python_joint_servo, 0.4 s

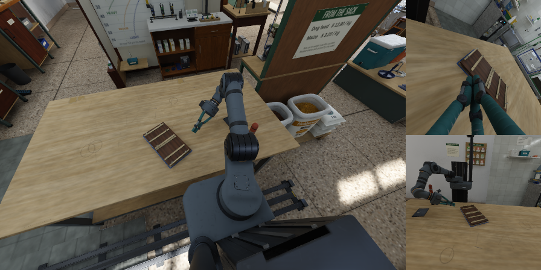R joints 22 -8 68 77 6 104 -99, 505 57 88, -44 75 -50, -26 43 87, 4. Torso joints 716. Base. Camera 8 148 778, 54 -16 -83, -29 -96 0
arm.servo_j([0.383, -0.139, 1.194, 1.340, 0.099, 1.823, -1.728])
arm.gripper.move(0.004)
torso.move(0.716)
base.move(0.000, 0.000, 0.000)

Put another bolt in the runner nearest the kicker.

arm.servo_j([0.317, -0.164, 1.362, 1.340, 0.243, 1.885, -1.833])
arm.gripper.move(0.000)
